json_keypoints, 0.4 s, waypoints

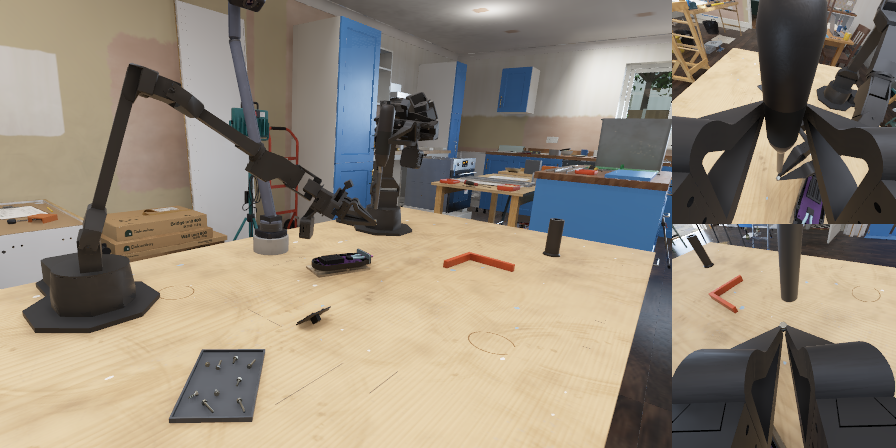R 336 11 142, 73 50 -46, 55 -84 -4, 2. L 360 8 325, 4 -94 -34, -99 -8 8, 32. Camera 836 -689 337, -64 74 -23, 75 66 4
{"right": {"points": [248.1, -49.3, 197.4, 329.7, 20.0, 142.2, 341.7, 1.7, 141.2]}, "left": {"points": [354.4, 120.9, 366.0, 333.7, 6.2, 327.3, 385.4, 10.2, 322.8]}}

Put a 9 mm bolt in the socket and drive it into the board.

{"right": {"points": [248.9, -49.8, 197.6, 330.1, 19.8, 142.3, 341.3, 3.3, 141.6]}, "left": {"points": [354.2, 121.2, 364.3, 335.9, 6.7, 325.4, 382.7, 10.2, 321.4]}}
